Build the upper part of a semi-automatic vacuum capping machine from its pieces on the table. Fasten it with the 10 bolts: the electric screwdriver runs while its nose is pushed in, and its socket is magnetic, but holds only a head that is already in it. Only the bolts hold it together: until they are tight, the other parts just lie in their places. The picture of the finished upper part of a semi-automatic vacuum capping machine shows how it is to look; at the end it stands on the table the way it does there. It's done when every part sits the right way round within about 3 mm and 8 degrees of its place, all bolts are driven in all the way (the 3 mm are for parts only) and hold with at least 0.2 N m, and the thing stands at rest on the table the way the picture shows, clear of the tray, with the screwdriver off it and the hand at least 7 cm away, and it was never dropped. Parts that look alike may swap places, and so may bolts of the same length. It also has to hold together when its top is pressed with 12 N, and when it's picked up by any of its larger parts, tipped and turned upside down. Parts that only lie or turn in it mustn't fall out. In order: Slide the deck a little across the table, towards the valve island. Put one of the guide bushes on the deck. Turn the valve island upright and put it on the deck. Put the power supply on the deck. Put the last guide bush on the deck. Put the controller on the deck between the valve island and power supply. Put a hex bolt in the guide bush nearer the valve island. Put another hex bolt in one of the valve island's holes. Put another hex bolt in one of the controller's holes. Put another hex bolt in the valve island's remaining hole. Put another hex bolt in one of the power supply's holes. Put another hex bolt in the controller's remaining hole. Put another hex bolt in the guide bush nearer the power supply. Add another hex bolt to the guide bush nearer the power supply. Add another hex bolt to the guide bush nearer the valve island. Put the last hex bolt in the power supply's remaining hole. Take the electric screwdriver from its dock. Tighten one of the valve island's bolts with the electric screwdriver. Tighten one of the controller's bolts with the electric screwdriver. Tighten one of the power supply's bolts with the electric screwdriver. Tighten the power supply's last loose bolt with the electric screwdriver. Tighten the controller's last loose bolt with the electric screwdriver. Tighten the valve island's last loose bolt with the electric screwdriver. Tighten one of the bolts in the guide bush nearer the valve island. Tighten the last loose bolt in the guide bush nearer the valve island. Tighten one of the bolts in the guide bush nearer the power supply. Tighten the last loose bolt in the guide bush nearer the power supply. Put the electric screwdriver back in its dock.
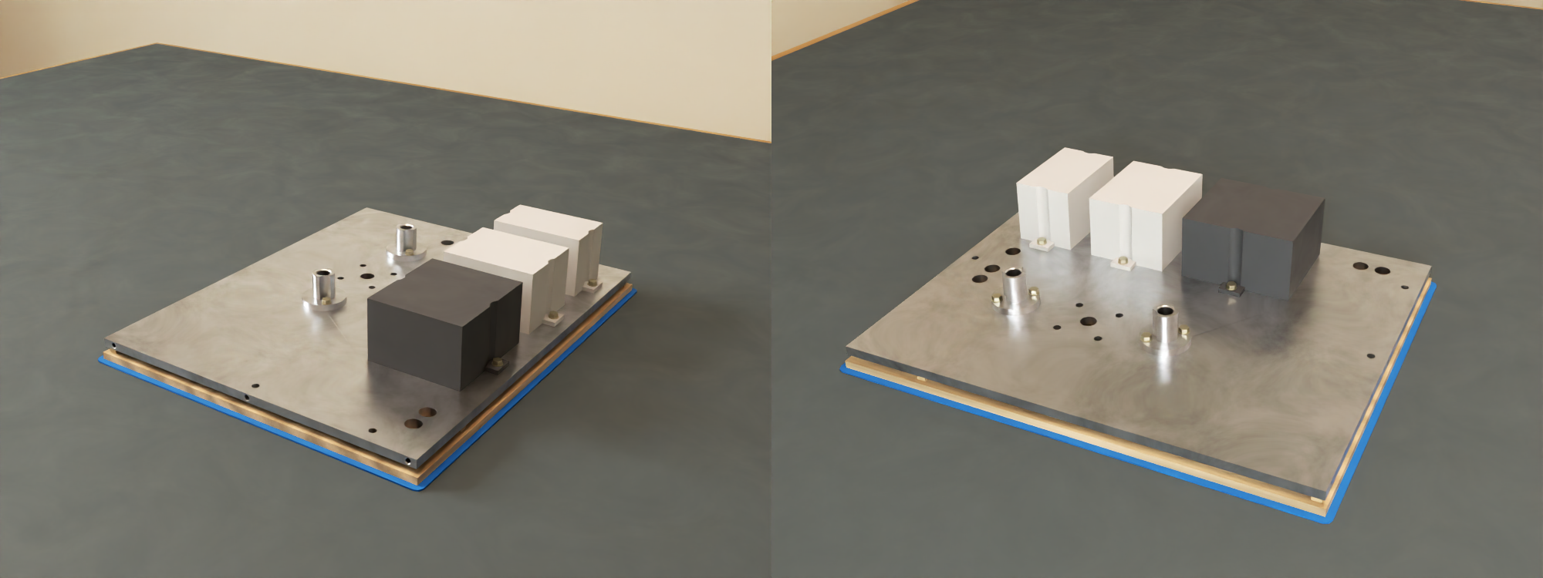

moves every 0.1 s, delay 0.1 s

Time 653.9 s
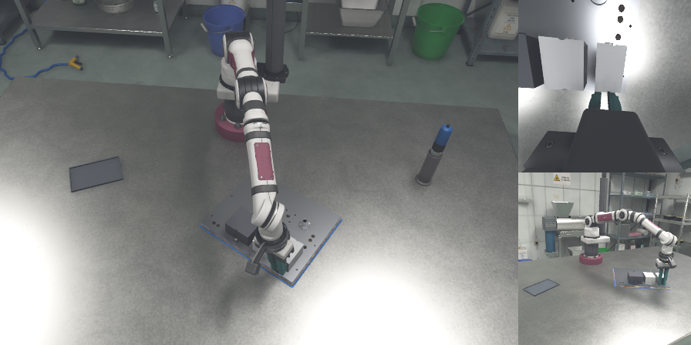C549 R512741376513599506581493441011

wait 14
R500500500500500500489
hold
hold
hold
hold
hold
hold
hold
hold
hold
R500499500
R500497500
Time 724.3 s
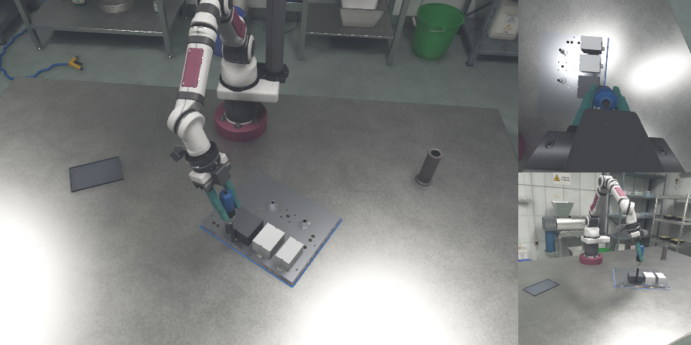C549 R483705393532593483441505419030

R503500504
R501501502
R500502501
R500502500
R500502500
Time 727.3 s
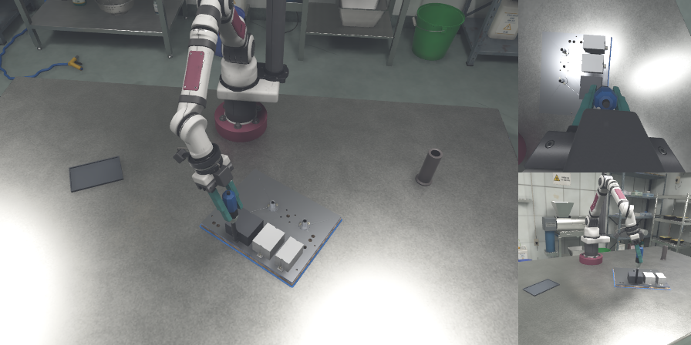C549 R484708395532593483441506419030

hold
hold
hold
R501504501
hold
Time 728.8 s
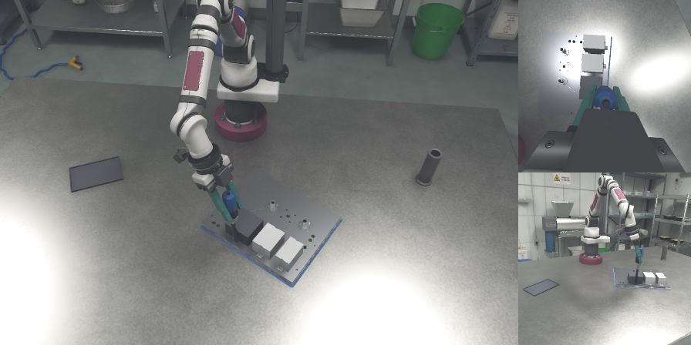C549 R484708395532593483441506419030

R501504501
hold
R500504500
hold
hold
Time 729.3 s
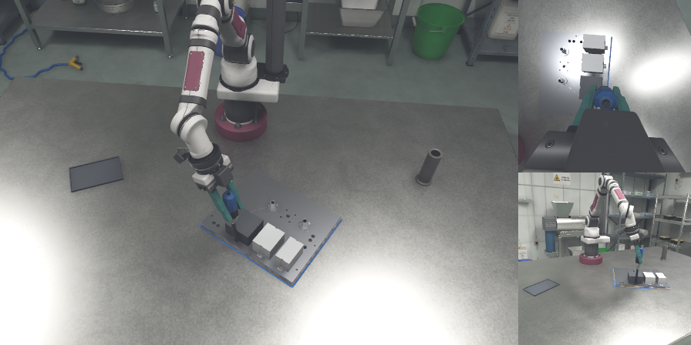C549 R484708395533593484442506419030

hold
hold
hold
hold
hold
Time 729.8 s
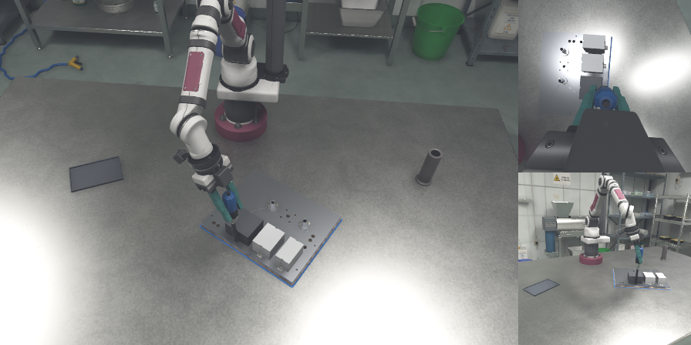C549 R484709395532593483441506419030

hold
hold
hold
hold
hold
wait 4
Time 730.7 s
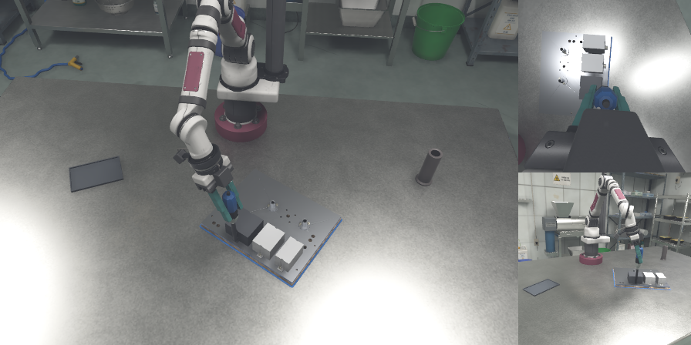C549 R484709395532593483441506419030

hold
hold
hold
hold
hold
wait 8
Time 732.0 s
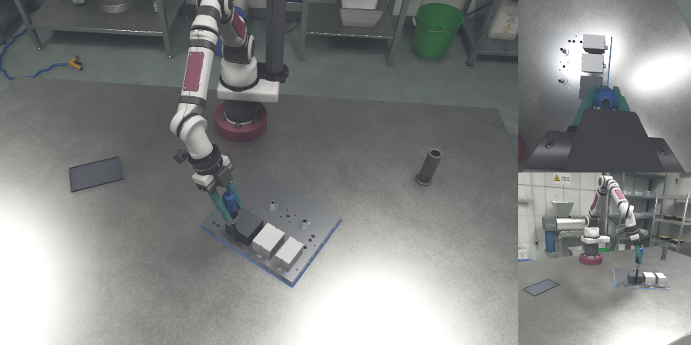C549 R484709395532593483441506419030

hold
hold
hold
R500502501
R500501501
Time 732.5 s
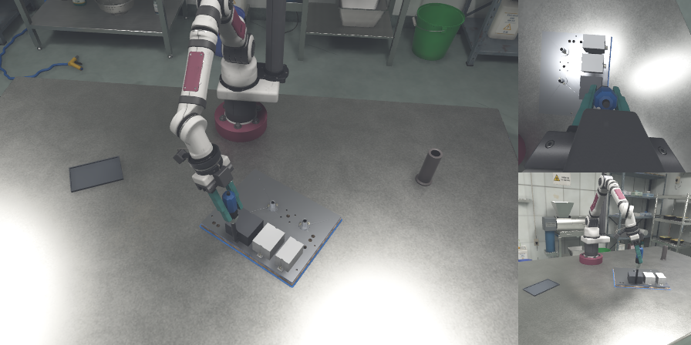C549 R484708395532593483441506419030

R500498500
R500494500
R499491499
R499488497
R503490492
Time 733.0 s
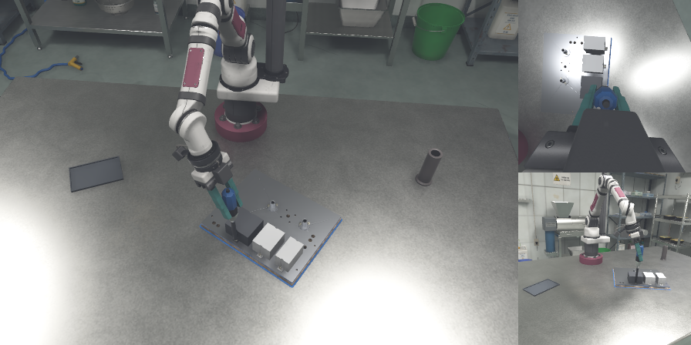C549 R484704394532593484441506419030

R508494487
R516498482
R523500479
R524501480499500500500
R523502483
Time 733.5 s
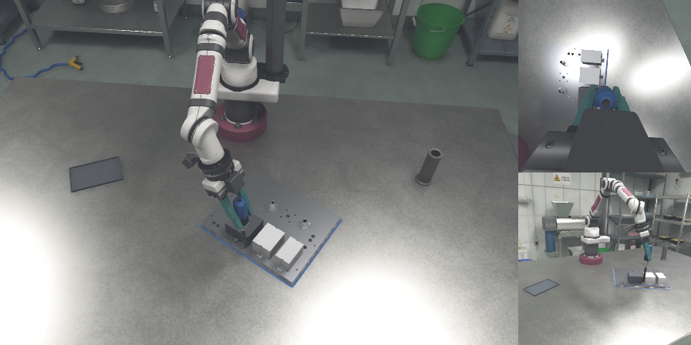C549 R494704384532593484441506419030

R517502488
R510501493499501500500
R504500497
hold
hold
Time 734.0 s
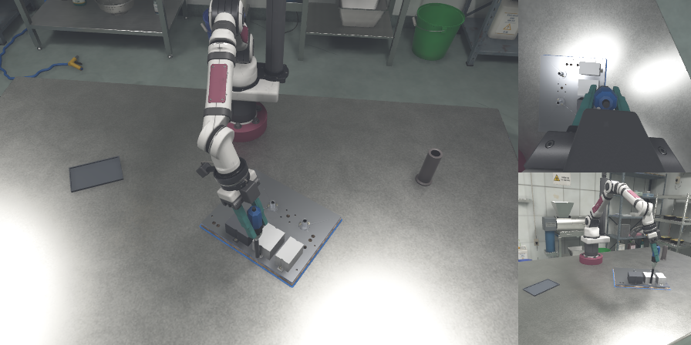C549 R498705381532593483441505420030

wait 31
R500499501
R501499502
R502499504
R502500505500500499500
R501500504
R501501503
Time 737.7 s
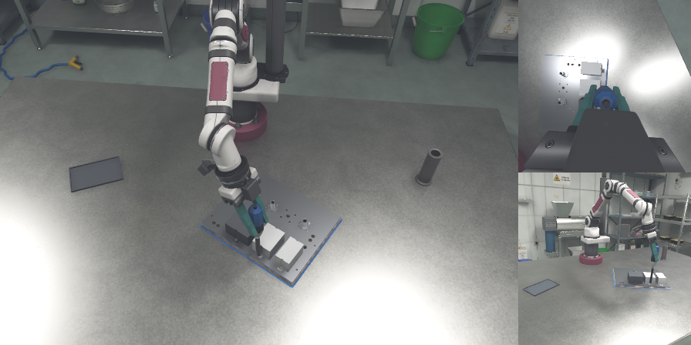C549 R499705383533593483441506420030

R501502502
R500502500
R500502500
R500502500
R500503500
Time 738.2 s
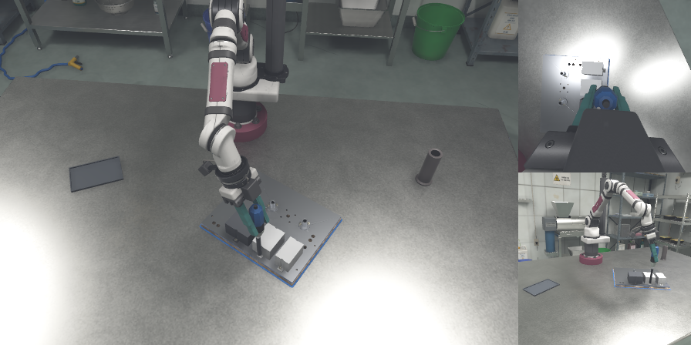C549 R499706383533593483441506420030

R500505500
R500506500
R500507500
R500507500
R500505500500500500500
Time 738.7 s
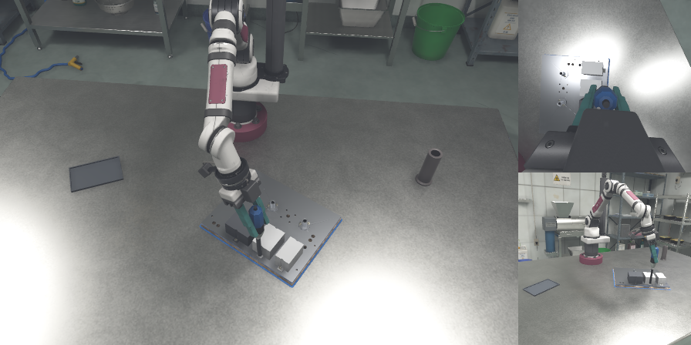C549 R499707383533593483441506420030

hold
hold
hold
R501504500
hold
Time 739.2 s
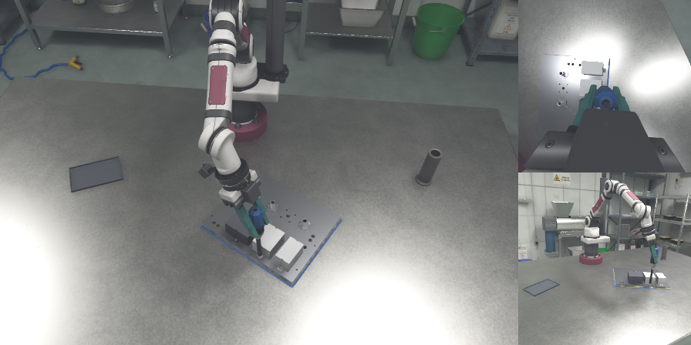C549 R499708383533593483441506420030

hold
R500504500
hold
hold
hold
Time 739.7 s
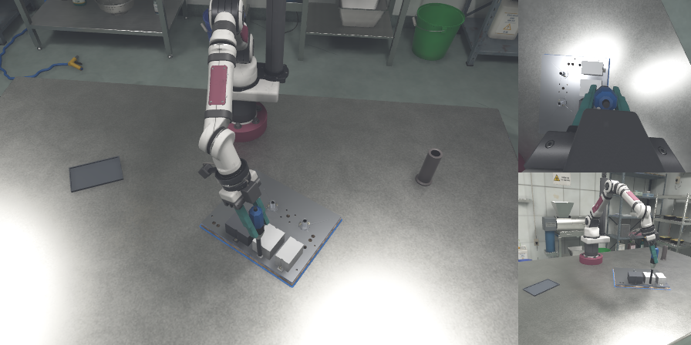C549 R499708383533593483441506420030

hold
hold
R501504501
hold
R501504500
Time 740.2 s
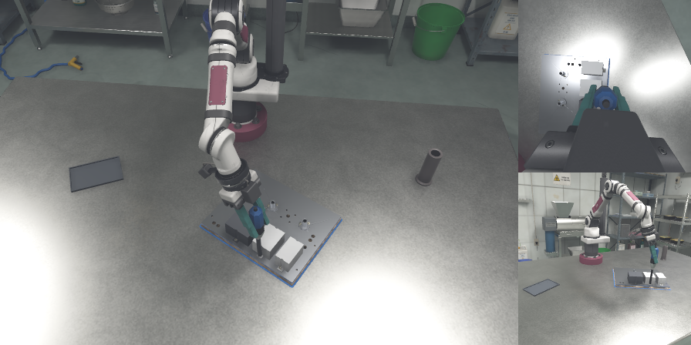C549 R499708384533593483441506420030

hold
hold
R500505501
hold
R501504500
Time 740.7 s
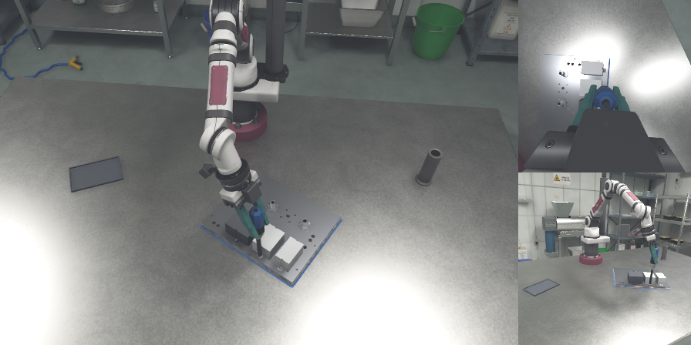C549 R499708384533593482441506420030

hold
hold
R500504500
hold
hold
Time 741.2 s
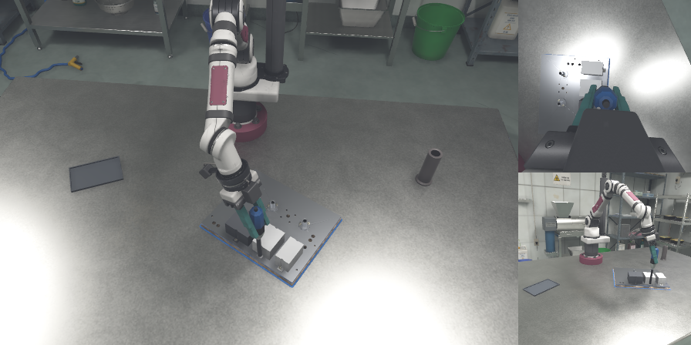C549 R499708383533593483441506420030

R501504500
hold
hold
hold
R500504500
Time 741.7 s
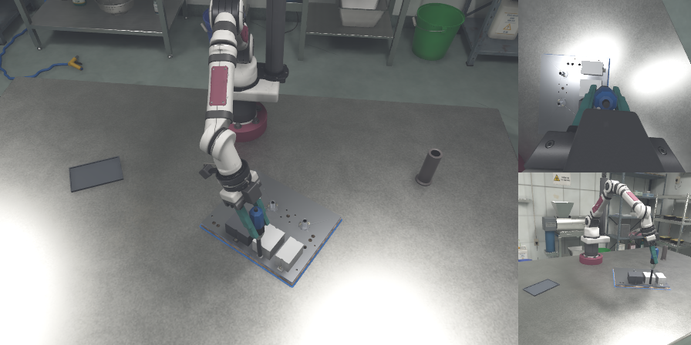C549 R499708383533593483441506420030

hold
hold
hold
hold
hold
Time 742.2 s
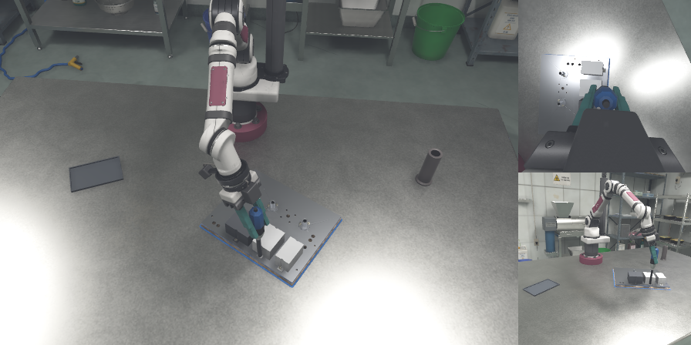C549 R499708383533593483441506420030

R501504500
hold
hold
R500504500
R500504500
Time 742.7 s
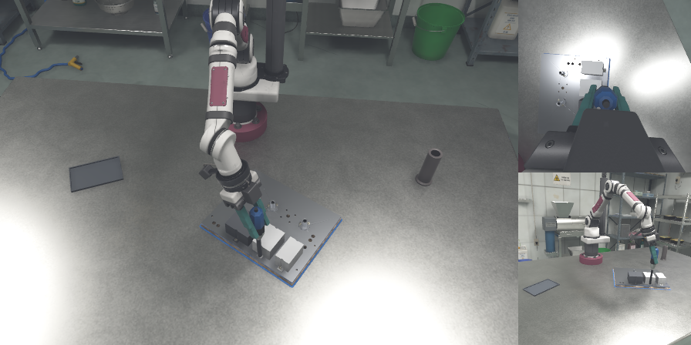C549 R499708383533593483441506419030

hold
hold
hold
hold
hold
hold
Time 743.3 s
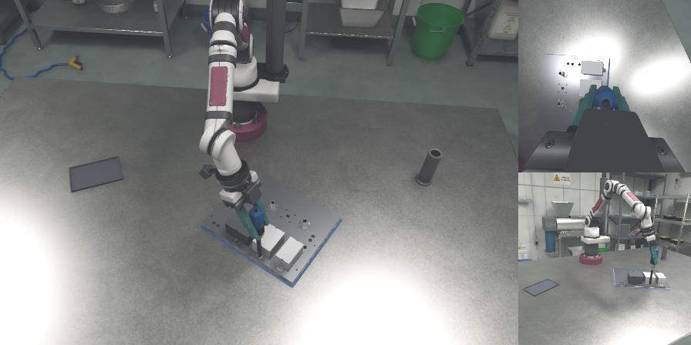C549 R499709383533593483441506420030

hold
hold
R501502500
R500499500
R500495500
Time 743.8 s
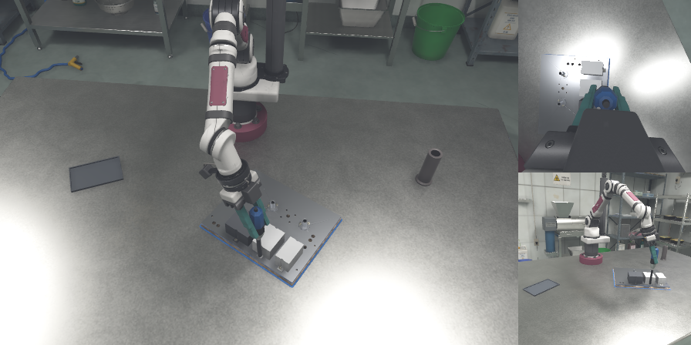C549 R499708383533593483441506420030

R500491499
R500488496
R501489492
R508495487
R515500482500500501500
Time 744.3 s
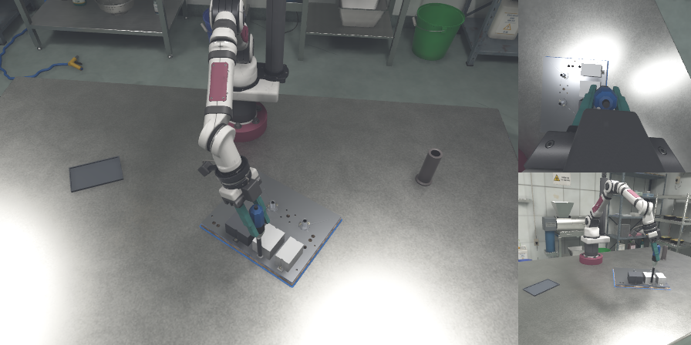C549 R501704380533593483441506420030

R520501479
R523501481
R518502487499500500500
R510502493
R505500497499500500500
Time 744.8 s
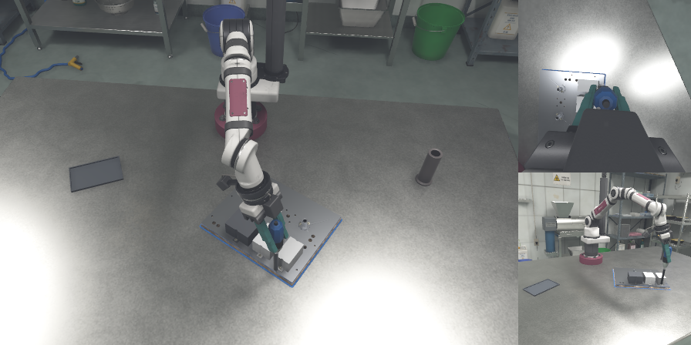C549 R510705372531593483441505420030

hold
hold
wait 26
R500499501
R501499502
R502500504
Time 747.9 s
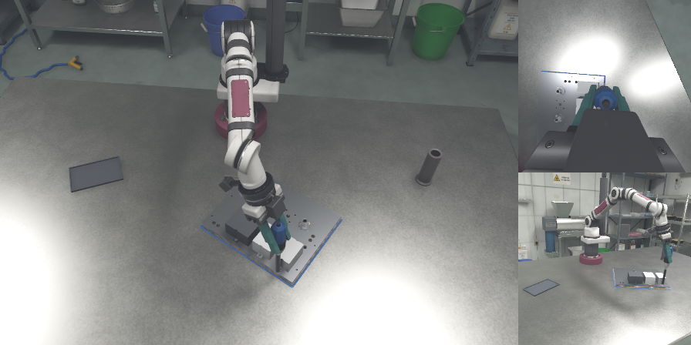C549 R511705372531593483441505420030

R502500505500500499500
R502500505
R502500504
R501501503
R500501502
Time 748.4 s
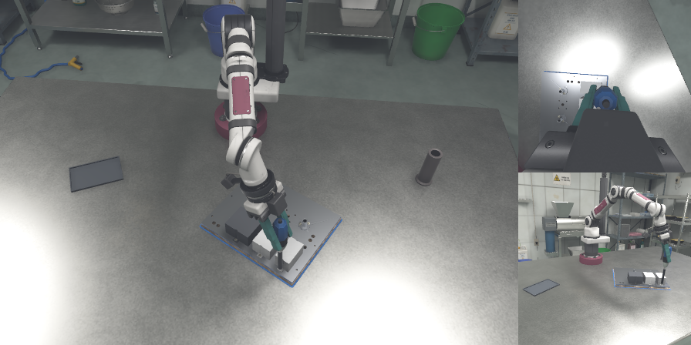C549 R512705374532593482441505420030

R500502501
R500502501
R500502500
R500503500
R500504500
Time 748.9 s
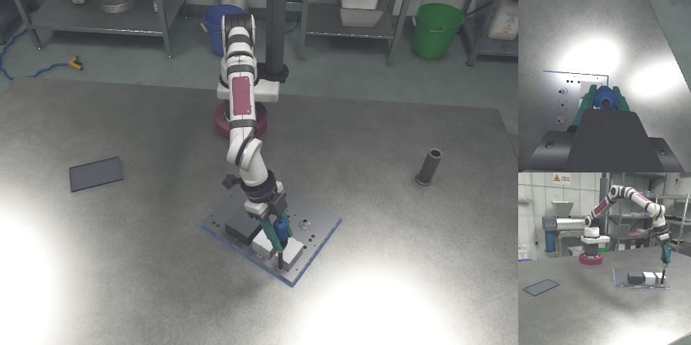C549 R512706375532593482441505420030

R500506500
R500506500
R500505500
R501505501
hold
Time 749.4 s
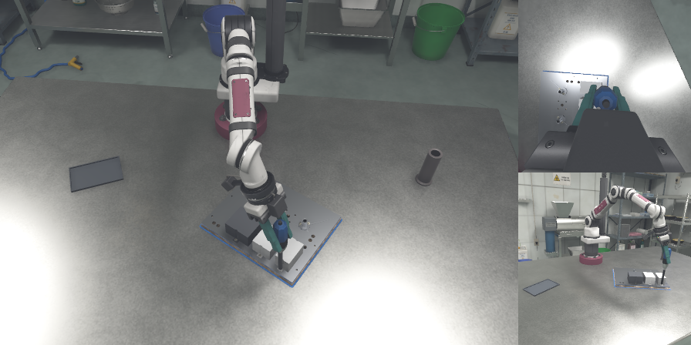C549 R512707374532593482441505419030

hold
R500505500
hold
hold
hold
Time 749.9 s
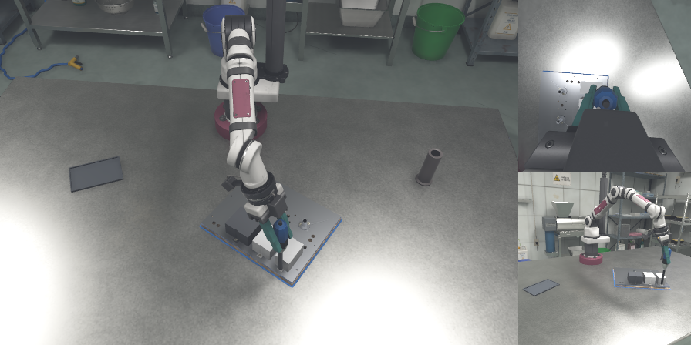C549 R512708374532593482441505420030

hold
hold
hold
R500505500
hold
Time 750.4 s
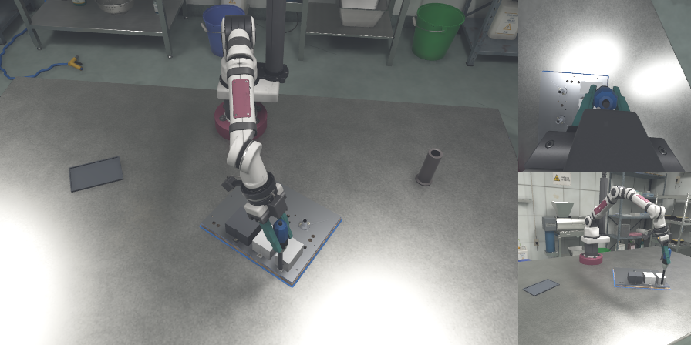C549 R512708374532593482441505420030

hold
hold
hold
hold
hold
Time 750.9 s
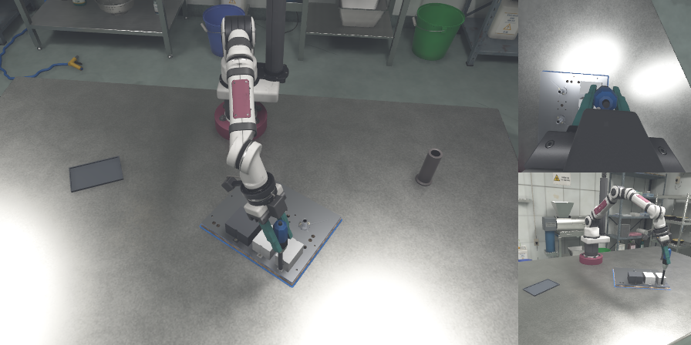C549 R512708374533593483441506420030

hold
hold
hold
R500505501
hold
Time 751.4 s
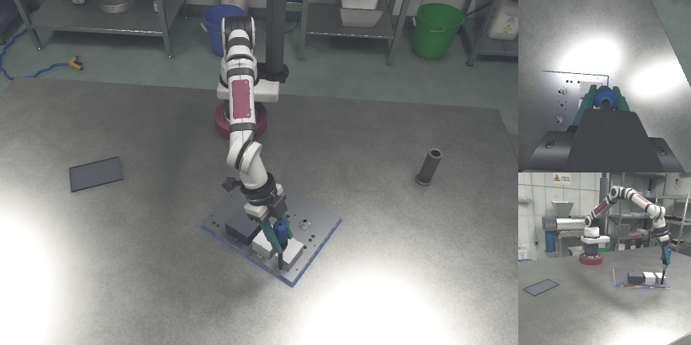C549 R512708374533593482441506420030

hold
hold
hold
hold
hold
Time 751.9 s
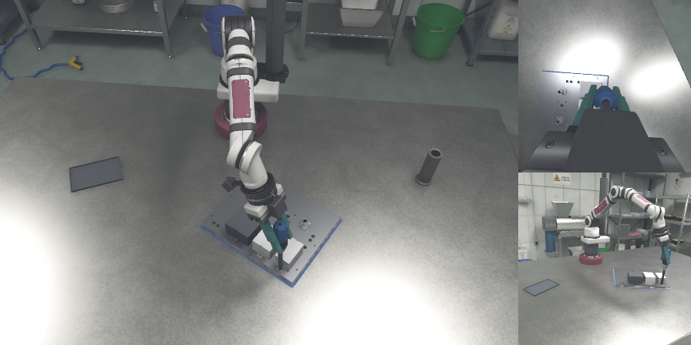C549 R512708375533593482441505420030

R500505500
hold
hold
hold
hold
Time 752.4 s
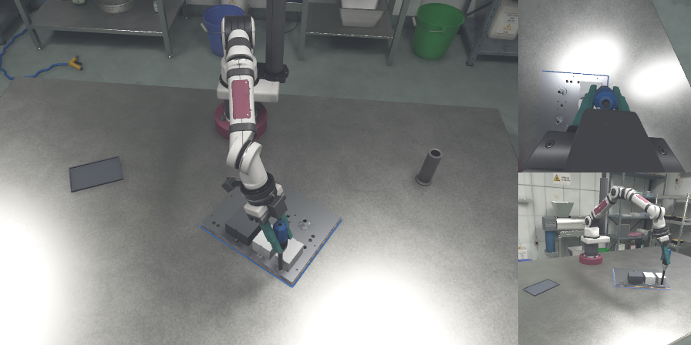C549 R512708375533593482441505420030

hold
hold
hold
R501505500
hold
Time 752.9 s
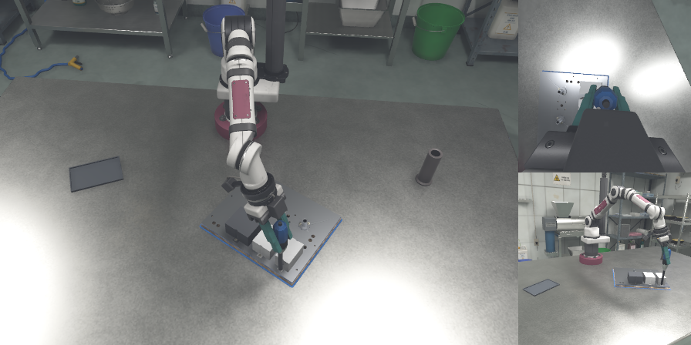C549 R512708375533593482441505420030

hold
R500504500
hold
hold
hold
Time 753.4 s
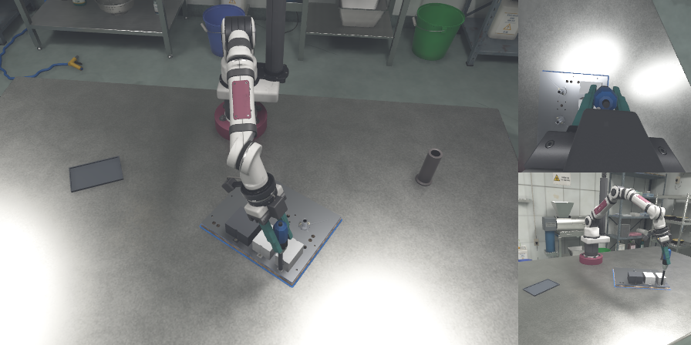C549 R512709374533593482441506420030

hold
hold
hold
hold
hold
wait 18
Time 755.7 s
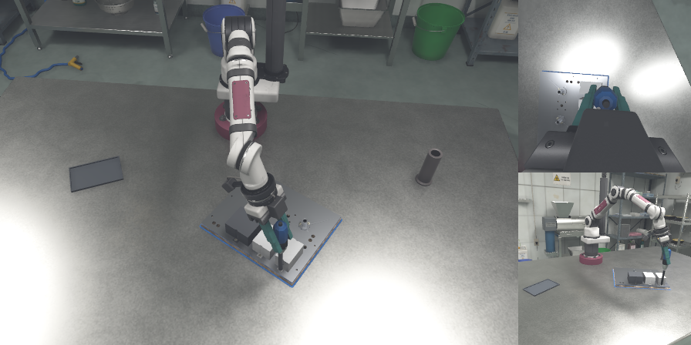C549 R512709374533593482441506420030

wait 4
R500503500
R500500500
R500497500
R500496500
R500494500
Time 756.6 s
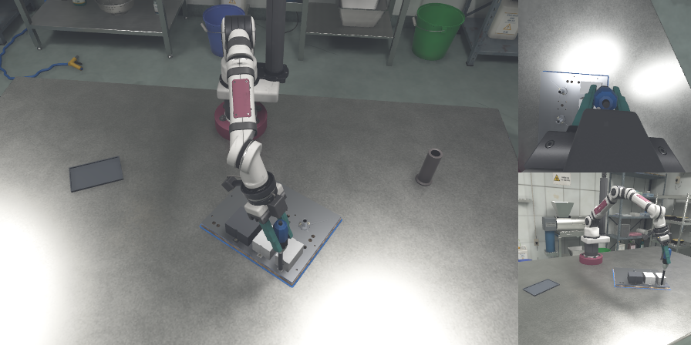C549 R512708374532593482441505420030

R500490499
R499490499
R498492498
R496494496
R496494497
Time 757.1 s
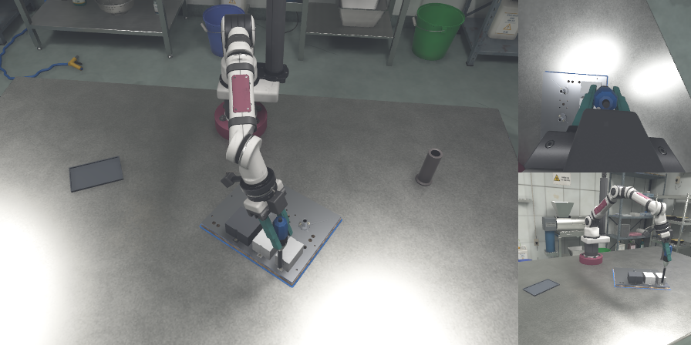C549 R511703373532593483441506420030

R497493497
R499491499
R500490500
R501489501
R502489502
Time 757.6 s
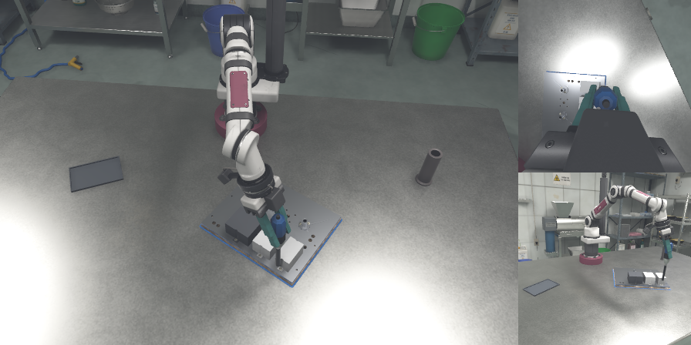C549 R511699373532593483441505420030

R503488504
R506487508499500500500
R510487513498499501500
R514486519498499502500
R519491525498499502500
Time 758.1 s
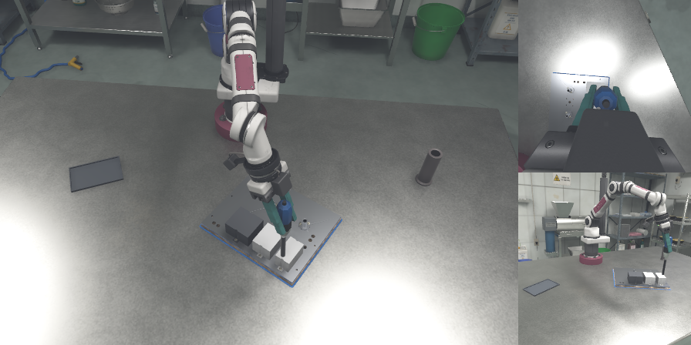C549 R515692379531593480441502419030

R523499530498499503500
R524507531498499503500
R521515528498499503500
R516518521498499502500
R510517514
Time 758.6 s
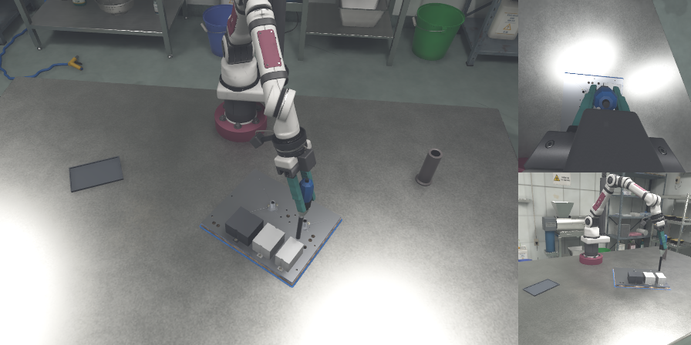C549 R526697393527593475442495418030

R505514507
R502511502
R500509500
R499507499
R499505499
